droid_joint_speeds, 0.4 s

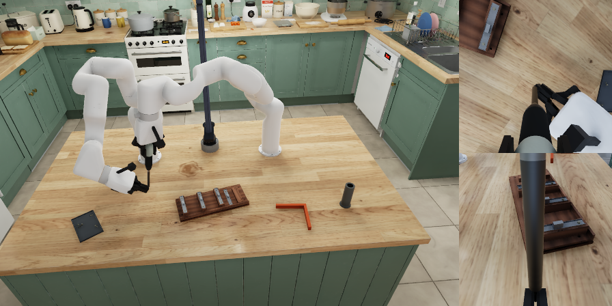R joints -28 10 5 138 53 73 -148, 423 -293 111, -1 85 -53, 100 0 -2, 2. L joints 56 34 -1 58 5 79 90, 424 -230 310, 2 -17 -98, 58 -80 15, 34. Camera 1444 44 1028, -80 4 -60, 7 100 -3

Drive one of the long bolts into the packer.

[0.00, 0.00, 0.00, 0.00, 0.00, 0.00, 0.00, 1.00, -0.02, 0.00, 0.04, -0.01, -0.02, 0.00, -0.23, 1.00]
